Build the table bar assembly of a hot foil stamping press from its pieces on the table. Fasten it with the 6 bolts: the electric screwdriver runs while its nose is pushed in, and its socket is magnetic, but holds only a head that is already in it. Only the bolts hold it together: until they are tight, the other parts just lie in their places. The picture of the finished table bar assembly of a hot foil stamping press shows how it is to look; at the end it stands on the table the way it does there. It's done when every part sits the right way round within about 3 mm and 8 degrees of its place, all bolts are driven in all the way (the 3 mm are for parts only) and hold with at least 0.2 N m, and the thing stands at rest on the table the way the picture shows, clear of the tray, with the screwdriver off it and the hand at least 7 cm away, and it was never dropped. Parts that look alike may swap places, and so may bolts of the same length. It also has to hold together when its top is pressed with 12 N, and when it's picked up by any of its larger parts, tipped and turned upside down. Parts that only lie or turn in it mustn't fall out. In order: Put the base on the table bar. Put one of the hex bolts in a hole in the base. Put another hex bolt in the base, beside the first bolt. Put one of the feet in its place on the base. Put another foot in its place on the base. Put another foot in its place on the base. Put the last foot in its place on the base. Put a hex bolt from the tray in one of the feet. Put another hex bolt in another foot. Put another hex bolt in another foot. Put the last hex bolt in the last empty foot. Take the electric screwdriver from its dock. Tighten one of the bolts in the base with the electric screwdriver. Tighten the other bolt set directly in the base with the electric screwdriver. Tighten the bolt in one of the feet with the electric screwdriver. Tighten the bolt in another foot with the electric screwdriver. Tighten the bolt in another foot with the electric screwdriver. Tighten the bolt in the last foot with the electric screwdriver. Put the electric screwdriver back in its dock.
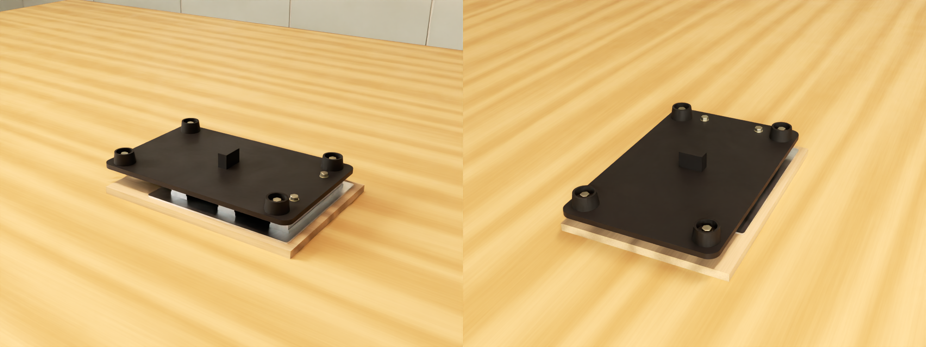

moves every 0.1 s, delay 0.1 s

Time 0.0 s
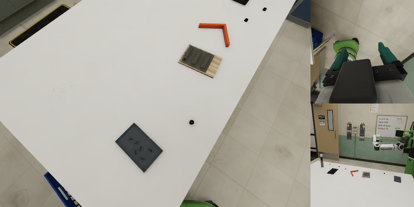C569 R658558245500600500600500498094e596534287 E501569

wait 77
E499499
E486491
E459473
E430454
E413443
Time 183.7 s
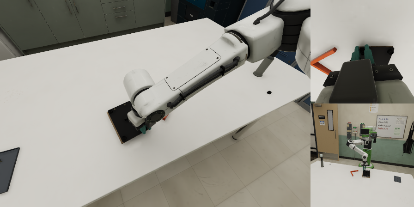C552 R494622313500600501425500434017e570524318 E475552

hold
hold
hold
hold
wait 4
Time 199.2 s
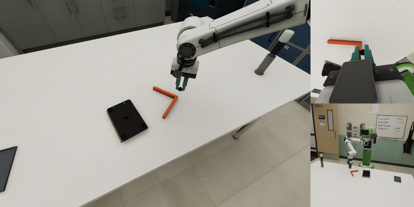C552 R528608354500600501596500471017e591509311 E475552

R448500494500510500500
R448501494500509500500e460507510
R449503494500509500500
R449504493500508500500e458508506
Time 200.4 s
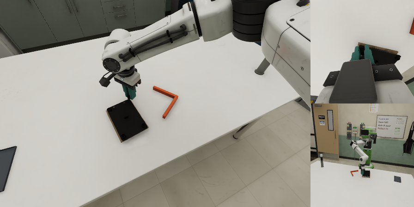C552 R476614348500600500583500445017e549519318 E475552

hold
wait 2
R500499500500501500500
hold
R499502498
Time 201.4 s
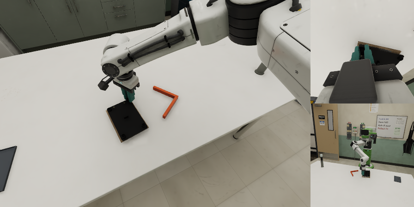C552 R474617346500600500583500444017e547521318 E475552

hold
R500501500
hold
hold
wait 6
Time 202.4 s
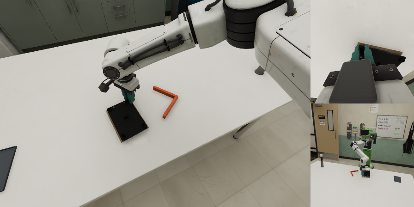C552 R474619346500600500583500444017e547523318 E475552

hold
hold
hold
hold
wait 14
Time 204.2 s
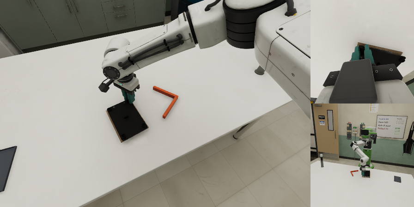C552 R474619346500600500583500444017e547523318 E475552

hold
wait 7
R500500500501500500515
R500500500501500500510
R500500500500500500500
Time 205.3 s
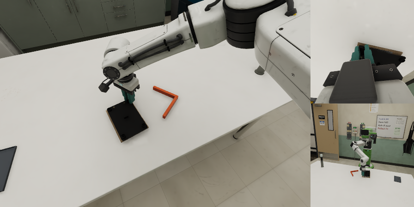C552 R474619346500600501583500444017e547522318 E475552

hold
hold
hold
hold
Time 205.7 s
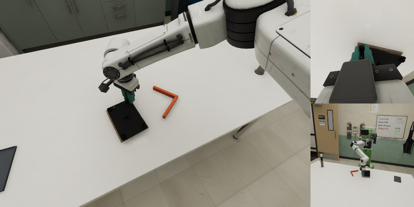C552 R474619346500600500583500444017e547523318 E475552

hold
R500499500
R500491500
R500482500e501486499
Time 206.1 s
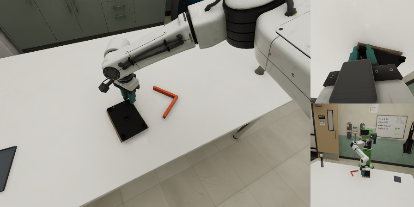C552 R474619346500600500583500444027e547523318 E475552

R500474500
R500473499
R500481499
hold
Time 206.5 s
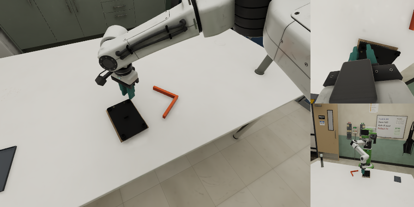C552 R474609346500600501583501444027e548516317 E475552

R500499500
hold
hold
hold
B501504500
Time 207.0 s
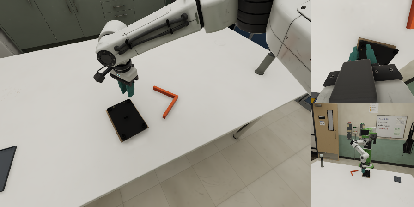C552 R474607346500600501583500444027e549515317 E475552

B504511500
B506519500
B508526500
B510532500
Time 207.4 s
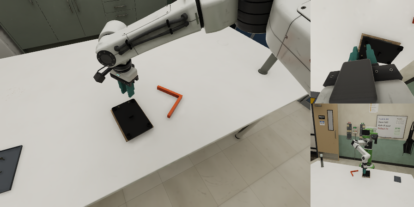C552 R474607346500600500583501444027e550515317 E475552

B513539500
B515546500
B516552500
B518556500
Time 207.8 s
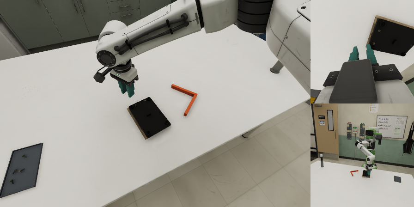C552 R474607346500600501583501444027e552515317 E475552

B519560501
B520563501
B521565500
B522566500
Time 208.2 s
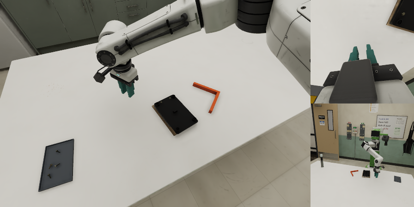C552 R474607346500600501583501444027e552515318 E475552

B522566500
B521566500
B520564500
B519561501
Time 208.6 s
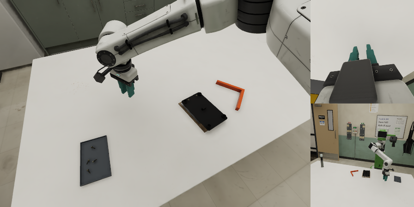C552 R474607346500600501583500444027e552515318 E475552

B518557501
B517553500
B516548500
B514542500
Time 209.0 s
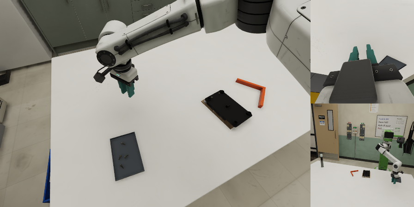C552 R474607346500600501583500444027e551515317 E475552

B511536500
B509529500
B507521500
B505514500
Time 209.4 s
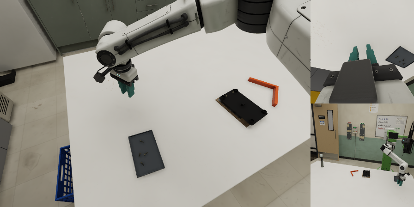C552 R474607346500600501583500444027e550515317 E475552

hold
hold
hold
hold
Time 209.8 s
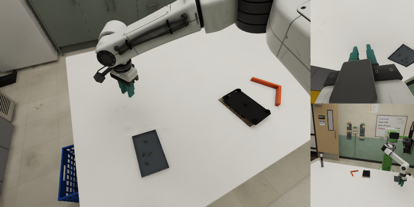C552 R474607346500600501583500444027e548515317 E475552

hold
hold
hold
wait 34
R500496499500498500500
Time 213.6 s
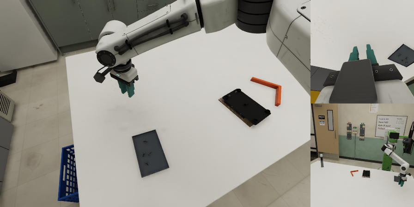C552 R474607346500600501583500444027e549515317 E475552

R501486497500494500500
R502480493500487500500
R504484487500478500500
R506491482500471500492e511491499
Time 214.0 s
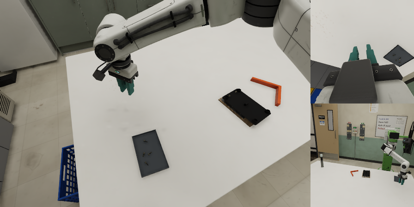C552 R475602344500600501590501456027e550512317 E475552

R506496481500468500500
R506498481500467500500
R505499482500468500500e508497500
R505500483501468500500
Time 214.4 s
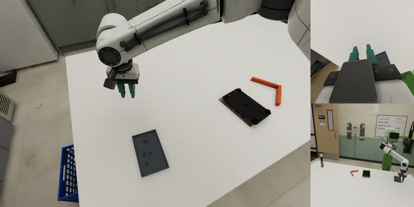C552 R477600336499600501600501502023e555510317 E475552

R505500485501468500495
R505501486500468500500e507500500
R504500486500468500500
R503500486501468500500
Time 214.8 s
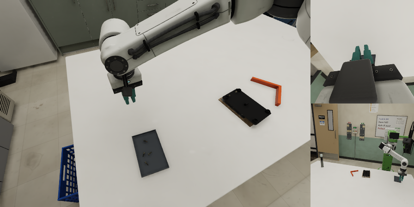C552 R479600330499600502588500548014e559509317 E475552

R503501487501468501500e507499500
R503501487501468501500
R504501488501468502500
R503502487501467502500e509502500
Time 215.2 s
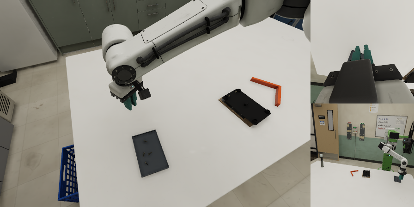C552 R481601324497600502556500583014e562509317 E475552

R502502487501467502500
R502502487501468502500
R502502488500468503500e508502500
R502502487500468503500
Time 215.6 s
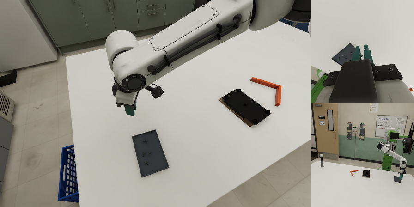C552 R482602319493600501511500599014e566511317 E475552

R503502487500468503500
R504502486499468503500e509504499
R503501486498468504500
R503501486498468504500
